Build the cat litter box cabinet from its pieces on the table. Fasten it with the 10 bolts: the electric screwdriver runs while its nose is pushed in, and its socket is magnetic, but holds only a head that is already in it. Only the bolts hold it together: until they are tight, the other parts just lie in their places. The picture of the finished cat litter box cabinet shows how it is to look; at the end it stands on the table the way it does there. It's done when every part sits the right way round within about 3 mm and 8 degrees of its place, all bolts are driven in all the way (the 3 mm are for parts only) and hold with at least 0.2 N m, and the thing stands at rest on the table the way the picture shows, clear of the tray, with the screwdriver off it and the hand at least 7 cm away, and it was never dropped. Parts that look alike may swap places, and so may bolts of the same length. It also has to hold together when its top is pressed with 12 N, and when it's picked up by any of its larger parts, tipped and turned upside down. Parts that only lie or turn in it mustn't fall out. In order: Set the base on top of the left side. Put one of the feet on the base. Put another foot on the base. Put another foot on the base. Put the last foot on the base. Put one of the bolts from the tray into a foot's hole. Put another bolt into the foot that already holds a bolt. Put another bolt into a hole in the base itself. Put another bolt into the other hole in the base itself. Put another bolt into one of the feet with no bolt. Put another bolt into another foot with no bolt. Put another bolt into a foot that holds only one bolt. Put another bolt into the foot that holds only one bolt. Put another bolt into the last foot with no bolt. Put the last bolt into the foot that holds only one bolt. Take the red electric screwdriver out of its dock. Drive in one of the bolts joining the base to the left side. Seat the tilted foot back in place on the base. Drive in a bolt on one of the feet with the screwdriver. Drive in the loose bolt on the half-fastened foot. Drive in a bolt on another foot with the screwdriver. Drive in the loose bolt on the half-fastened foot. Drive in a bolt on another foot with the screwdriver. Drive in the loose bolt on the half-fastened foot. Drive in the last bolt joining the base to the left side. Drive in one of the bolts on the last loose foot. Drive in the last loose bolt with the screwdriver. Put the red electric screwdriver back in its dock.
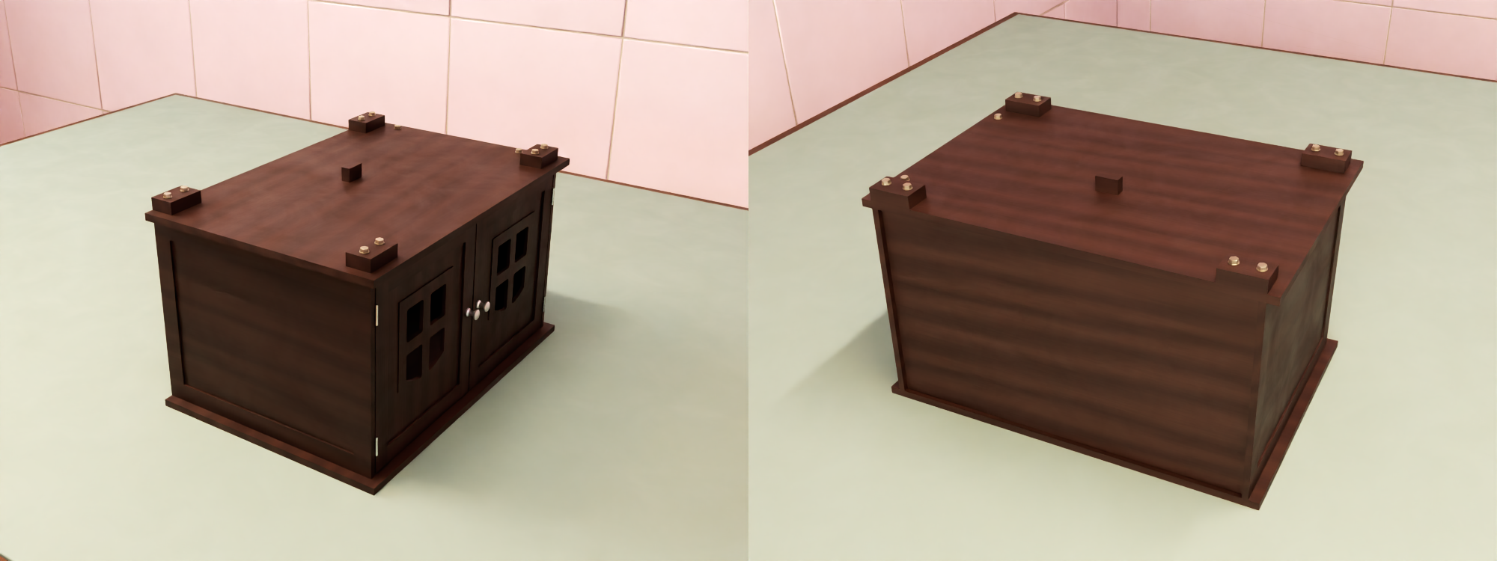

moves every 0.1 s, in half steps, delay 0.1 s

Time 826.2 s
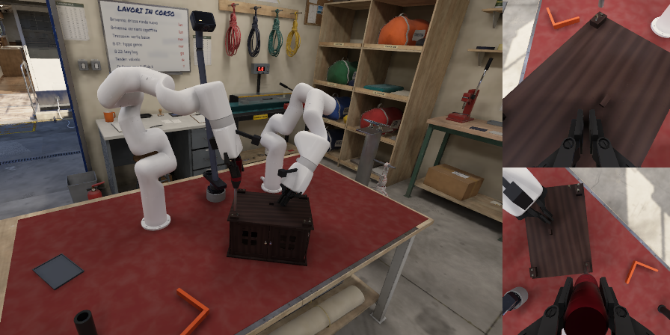C524 R490598460531595494479500402036e381551520 L535640482450580467445500583008e571555601

hold
hold
hold
R500500500
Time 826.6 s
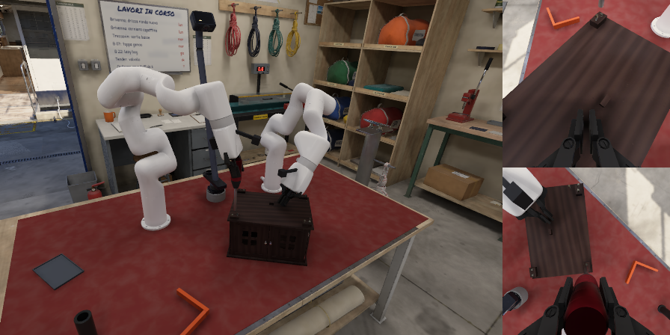C524 R490598460531595494479500402036e381551520 L535640482450580466445500583008e571555601

R504504498
R508506498
R510508499
R510506499
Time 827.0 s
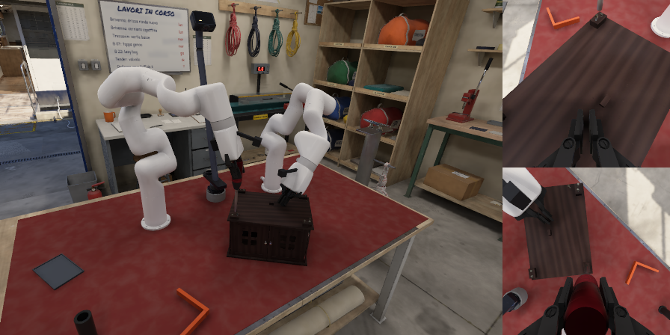C524 R491599460531595494479500402036e382550519 L535640482450580466445500583008e571555601

R506506499
R503506499
R500502500
R500502500
